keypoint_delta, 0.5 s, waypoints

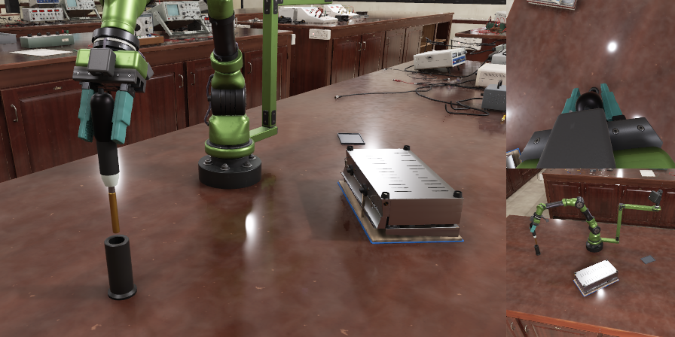R -222 201 675, -9 86 -51, -99 -2 14, 39. Camera 479, 0 35 94, 100 0 0

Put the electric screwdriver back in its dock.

R500553495491499500510499498
